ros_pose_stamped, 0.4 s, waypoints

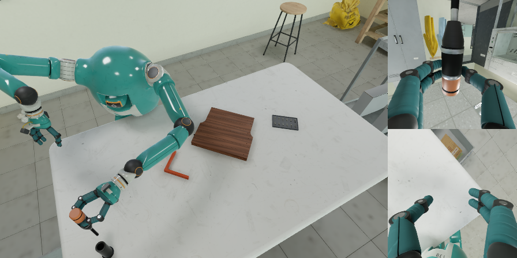R 478 -184 240, 20 -1 -98, -16 -99 -2, 69, tips 0 -47 146, 12 39 147, -12 40 147. L 806 109 286, 83 -55 -2, 55 83 5, 29, tips 0 22 145, 12 -24 146, -12 -24 146. Base. Camera 1044 510 1065, -64 -6 -77, -8 100 -1
right_pose: {position: {x: 0.4775, y: -0.1840, z: 0.2396}, orientation: {x: -0.992, y: 0.079, z: -0.099, w: 0.004}}
right_gripper: {position: 0.0689}
right_thumb: {thumb_x: 0.0000, thumb_y: -0.0467, thumb_z: 0.1456}
right_index: {index_x: 0.0115, index_y: 0.0389, index_z: 0.1470}
right_middle: {middle_x: -0.0115, middle_y: 0.0397, middle_z: 0.1467}
left_pose: {position: {x: 0.8061, y: 0.1085, z: 0.2858}, orientation: {x: 0.223, y: 0.680, z: -0.187, w: 0.673}}
left_gripper: {position: 0.0285}
left_thumb: {thumb_x: 0.0000, thumb_y: 0.0217, thumb_z: 0.1449}
left_index: {index_x: 0.0115, index_y: -0.0241, index_z: 0.1462}
left_middle: {middle_x: -0.0115, middle_y: -0.0237, middle_z: 0.1463}
base: {forward: 0.0000, left: 0.0000, turn_left: 0.000}

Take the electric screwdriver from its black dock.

right_pose: {position: {x: 0.4989, y: -0.1094, z: 0.2887}, orientation: {x: -0.985, y: -0.062, z: -0.158, w: -0.011}}
right_gripper: {position: 0.0478}
right_thumb: {thumb_x: 0.0000, thumb_y: -0.0323, thumb_z: 0.1446}
right_index: {index_x: 0.0115, index_y: 0.0272, index_z: 0.1460}
right_middle: {middle_x: -0.0115, middle_y: 0.0270, middle_z: 0.1457}
left_pose: {position: {x: 0.7288, y: 0.0645, z: 0.2787}, orientation: {x: 0.323, y: 0.639, z: -0.222, w: 0.661}}
left_gripper: {position: 0.0135}
left_thumb: {thumb_x: 0.0000, thumb_y: -0.0086, thumb_z: 0.1295}
left_index: {index_x: 0.0115, index_y: 0.0018, index_z: 0.1364}
left_middle: {middle_x: -0.0115, middle_y: 0.0029, middle_z: 0.1365}
base: {forward: -0.0001, left: 0.0000, turn_left: 0.000}
